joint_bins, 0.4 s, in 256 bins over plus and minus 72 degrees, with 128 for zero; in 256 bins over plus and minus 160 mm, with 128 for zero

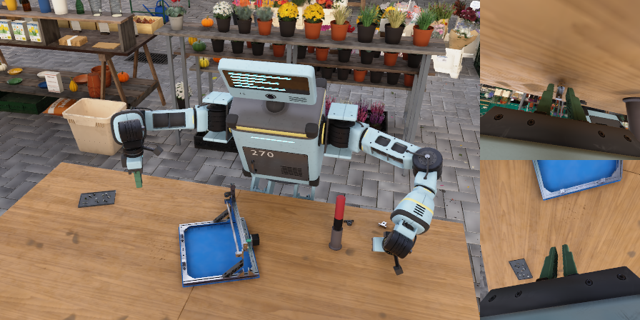R joints 129 64 -76 96 -84 111 -81, 495 -402 262, -2 0 -100, 90 43 -2, 11. L joints 122 69 -120 91 114 -101 -151, 326 451 22, -71 -15 -69, 20 -98 1, 24. Torso joints 356. Base. Camera 1694 328 1190, -81 -24 -53, -28 96 -2

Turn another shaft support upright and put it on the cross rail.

128 128 128 128 128 128 128 26 126 127 128 126 128 130 127 57 128 128 128 128
